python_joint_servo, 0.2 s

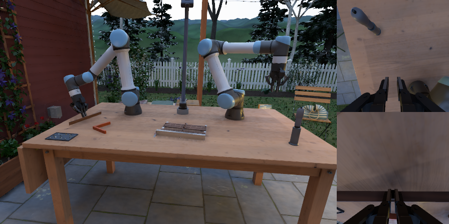R joints -79 7 128 115 79 -152, 304 -722 49, 13 37 -92, -94 33 0, 7. L joints -54 -28 119 91 90 -61, 338 573 291, -1 1 -100, -13 -99 0, 18. Camera 1563 51 470, -95 -11 -28, -11 99 1
right.servo_j([-1.386, 0.129, 2.236, 2.009, 1.378, -2.656])
right.gripper.move(0.007)
left.servo_j([-0.937, -0.496, 2.081, 1.587, 1.573, -1.068])
left.gripper.move(0.018)

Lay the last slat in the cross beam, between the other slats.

right.servo_j([-1.277, 0.009, 2.390, 2.325, 1.512, -2.522])
right.gripper.move(0.000)
